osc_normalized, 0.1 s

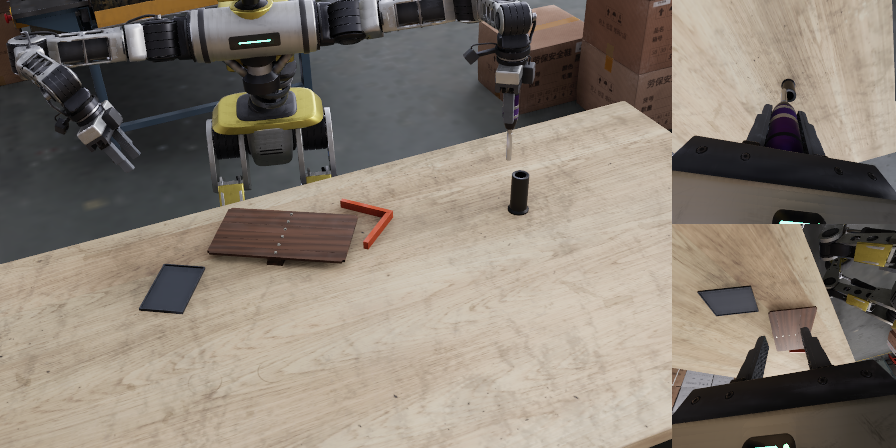R 385 -282 230, 6 48 -87, -99 12 0, 46. L 404 529 259, 1 2 -100, -91 42 -1, 33. Base. Camera 1942 86 1139, -81 3 -59, 9 99 -7

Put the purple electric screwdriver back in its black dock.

[0.000, 0.000, 0.000, 0.000, 0.000, 0.000, 0.16, -0.011, 0.054, -0.037, 0.000, 0.000, 0.000, 0.72, 0.000, 0.000, 0.000]
